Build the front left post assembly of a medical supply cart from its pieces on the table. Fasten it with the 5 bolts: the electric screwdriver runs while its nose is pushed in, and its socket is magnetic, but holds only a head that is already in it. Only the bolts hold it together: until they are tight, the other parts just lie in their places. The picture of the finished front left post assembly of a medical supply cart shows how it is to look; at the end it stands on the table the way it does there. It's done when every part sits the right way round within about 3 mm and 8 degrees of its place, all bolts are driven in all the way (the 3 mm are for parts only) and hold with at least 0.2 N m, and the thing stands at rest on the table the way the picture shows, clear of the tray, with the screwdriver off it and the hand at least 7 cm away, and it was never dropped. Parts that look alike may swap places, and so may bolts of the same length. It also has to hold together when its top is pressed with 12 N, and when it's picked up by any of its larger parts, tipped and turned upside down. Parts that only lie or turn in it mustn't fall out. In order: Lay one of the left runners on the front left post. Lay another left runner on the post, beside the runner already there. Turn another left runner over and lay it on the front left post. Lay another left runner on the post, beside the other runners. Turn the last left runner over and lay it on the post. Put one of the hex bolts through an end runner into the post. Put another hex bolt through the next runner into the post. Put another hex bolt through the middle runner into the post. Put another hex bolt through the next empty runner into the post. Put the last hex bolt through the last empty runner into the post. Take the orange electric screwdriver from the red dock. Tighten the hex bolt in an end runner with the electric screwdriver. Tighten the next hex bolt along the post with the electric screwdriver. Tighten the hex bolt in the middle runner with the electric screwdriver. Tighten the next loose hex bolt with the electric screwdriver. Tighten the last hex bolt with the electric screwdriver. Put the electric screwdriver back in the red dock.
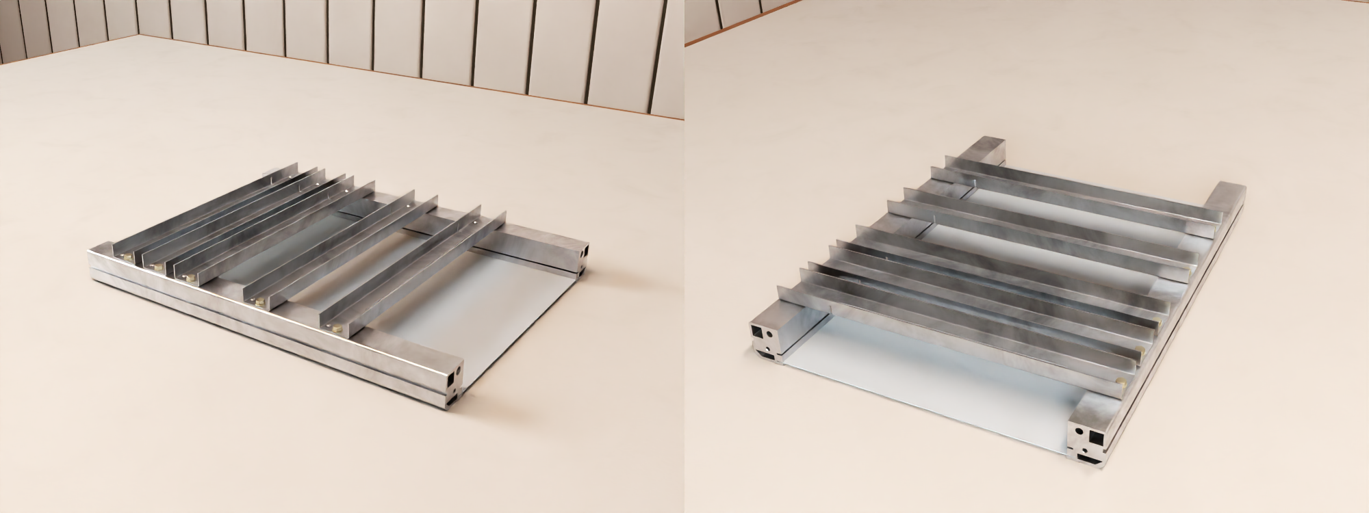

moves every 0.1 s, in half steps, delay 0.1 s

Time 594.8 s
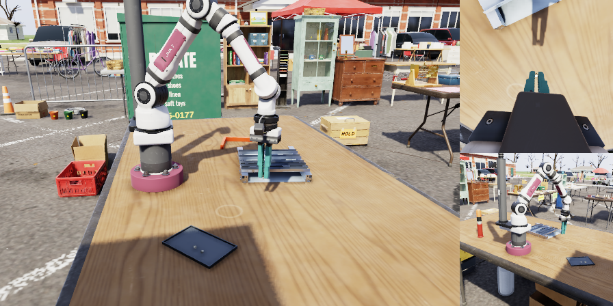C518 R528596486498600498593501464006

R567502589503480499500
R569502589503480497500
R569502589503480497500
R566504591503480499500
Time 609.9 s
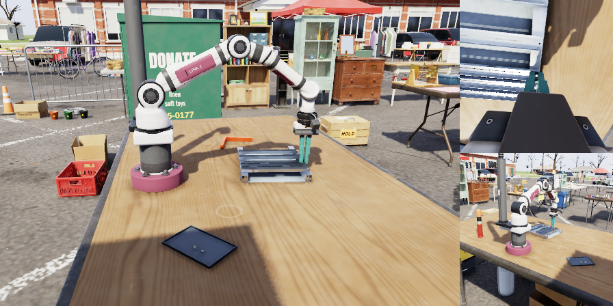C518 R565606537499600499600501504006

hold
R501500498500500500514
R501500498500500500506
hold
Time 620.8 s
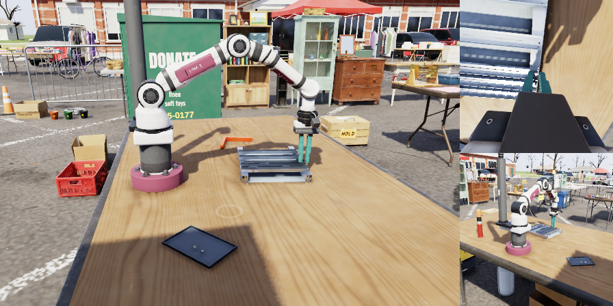C518 R565603537499600499600501504012

R493464489500516500500
R486470480502528501500
R478478471502540501500
R473486463502552501500
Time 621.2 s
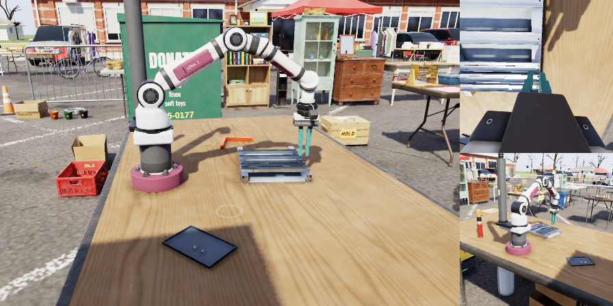C518 R563597534499600501599501489012

R470492458502558501500
R469496455502562501500
R469496455502562501500
R467496455500562500500
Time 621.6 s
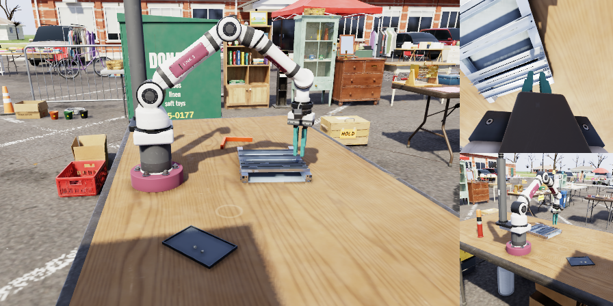C518 R557596525500600502586501449012

R467498455500562500500
R470498454501562498500
R470498454501562498500
R467498455500562500500
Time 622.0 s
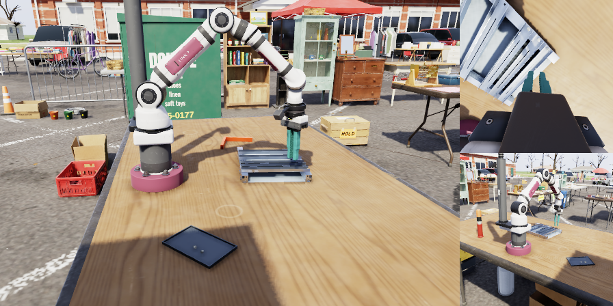C518 R549595514504600502550500413012

R469500455500560500500
R469500455500560500500
R469498455501562498500
R467498455501562498500
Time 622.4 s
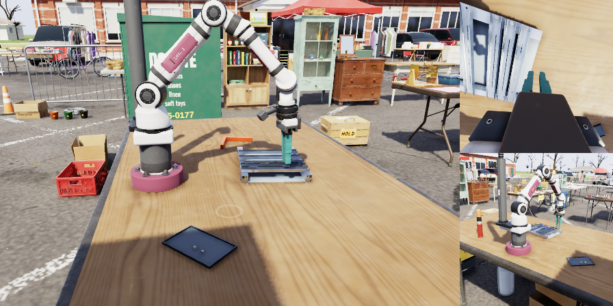C518 R543595506505600501513501401012

R468500453498562499500
R470500454498560499500
R469498455498560499500
R467500455498562499500
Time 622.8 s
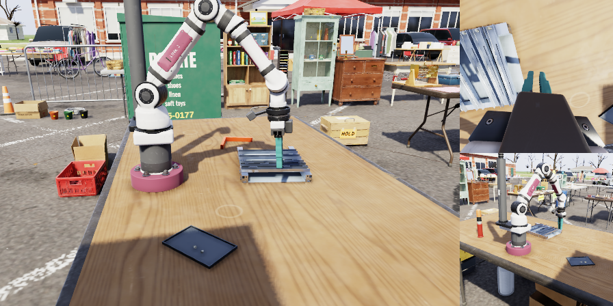C518 R536594496507600498468501405012

R467500455498562499500
R469502455498562499500
R471502454498562499500
R469502455496562501500
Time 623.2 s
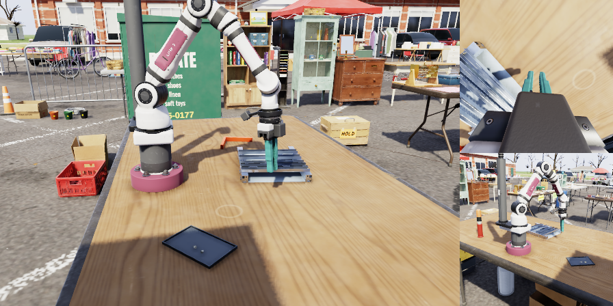C518 R530595487507600495429501429012

R469502455496560501500
R469502455496560499500
R469502455498562499500
R469504455497562501500
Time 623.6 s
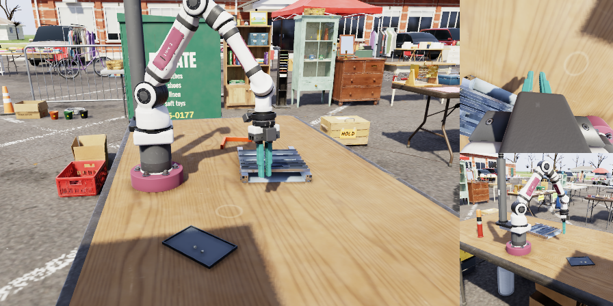C518 R522595476503599490404500472012

R470504454496562501500
R470504454496562501500
R469504455497562501500
R467504455497562503500
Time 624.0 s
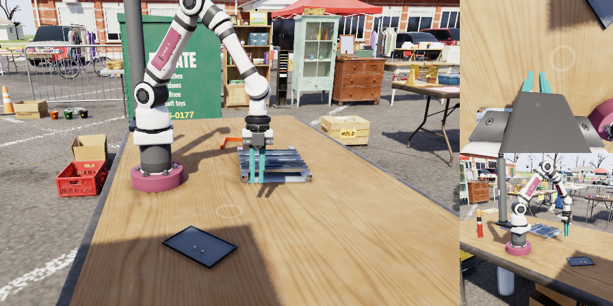C518 R516596467498599488402500518012

R465506454495560502500
R465506454495560502500
R466504457497562501500
R466504457497562501500
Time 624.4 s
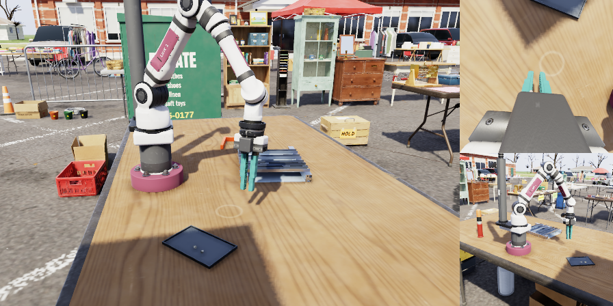C518 R510597459492599488416499554012

R469504455497562503500
R470506454497562503500
R470506454497560503500
R470506454497560503500
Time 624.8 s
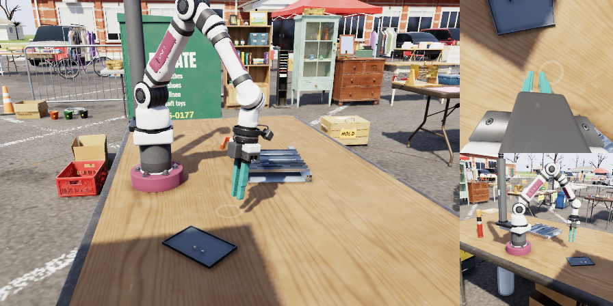C518 R503598448485599493453499588012

R470508454499562504500
R469508455499562504500
R471508456499560504500
R471508456499560504500
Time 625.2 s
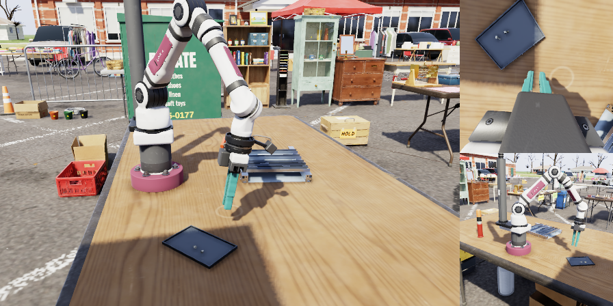C518 R497600439481598500492499600012

R471508456497560501500
R469508455497562501500
R469508455499562504500
R471510456501560504500
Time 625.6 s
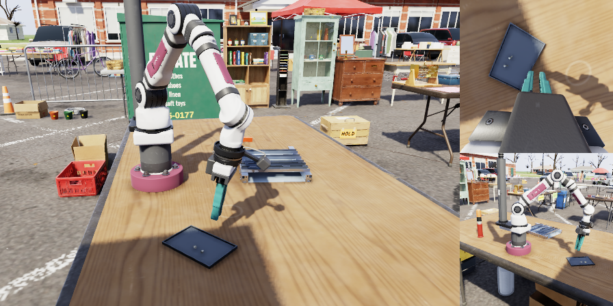C518 R491601430482598508536499593012

R471510456501560503500
R470512458499558502500
R472514459499552502500
R478518465499542502500
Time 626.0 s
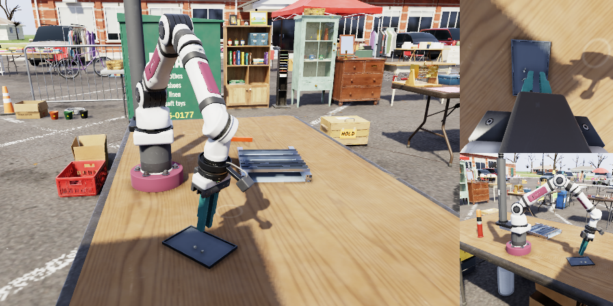C518 R485604421485597517572499569012

R485522476499530502500
R492522487499516502500
R498518495498506499500
R500510500
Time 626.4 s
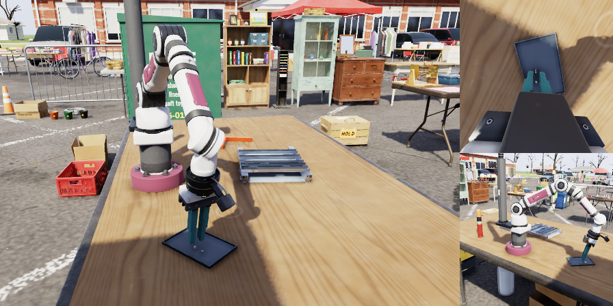C518 R482609416488597520584500554012

hold
R500500500500500500500
hold
hold
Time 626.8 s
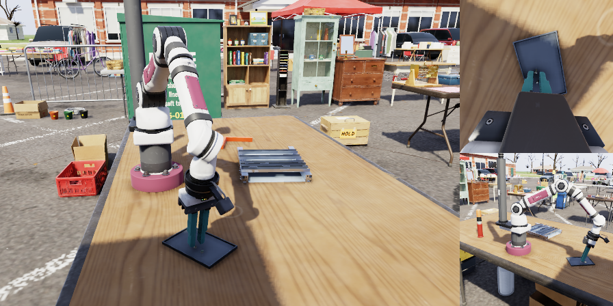C518 R482609416488597519584500554012

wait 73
R500504500
R498508499
R498512499
R500514500
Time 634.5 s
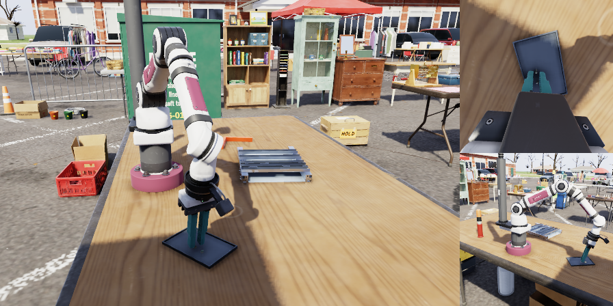C518 R482610416488597519584500554012

R500512500
R498508499
hold
R500500500
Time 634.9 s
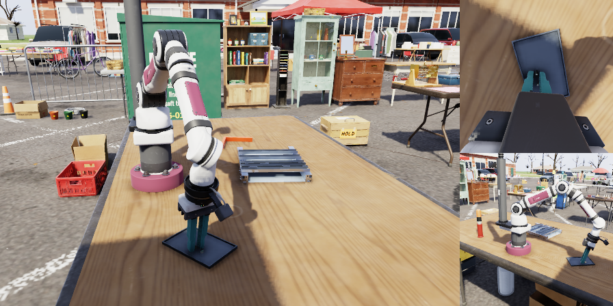C518 R482612416488597519584500554012

R502500501500500500488
hold
R500500500
hold
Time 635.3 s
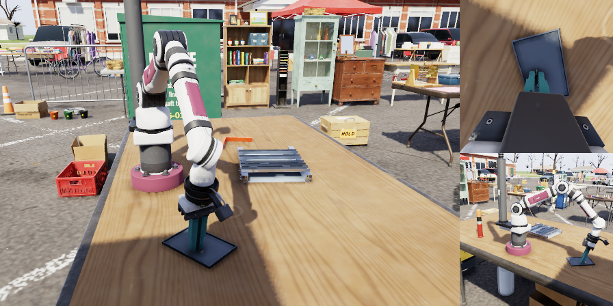C518 R482612416488597519584500554006

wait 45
R500498500
R500494500
R500490500498496499500
R500488500496488499500
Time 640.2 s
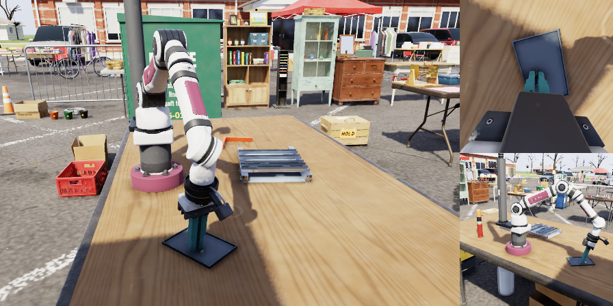C518 R482611416488598519584500555006

R499490502495474496500
R500492500492458493500
R499496502491448490500
R499496502491444489500
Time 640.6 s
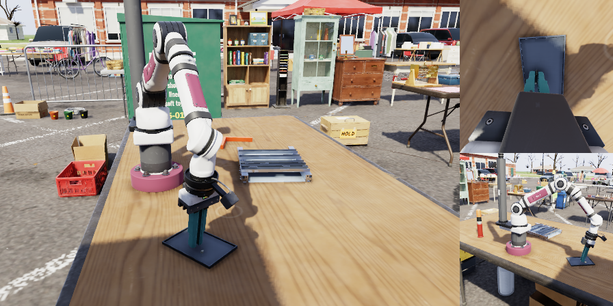C518 R482610416489599510566500575006

R500498500492442487500
R498498499492440487500
R498498499494440485500
R500498500497442484500
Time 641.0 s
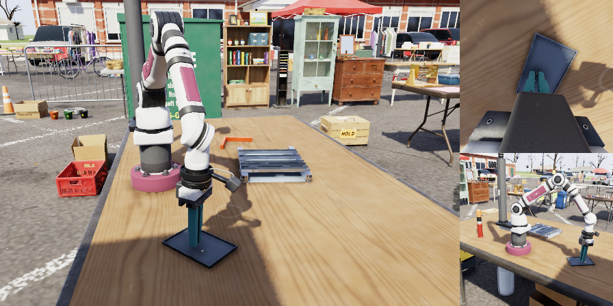C518 R481609417497600501528500596006

R499498502499442485500
R499498502499440485500
R499498502501440484500
R500498500504440482500
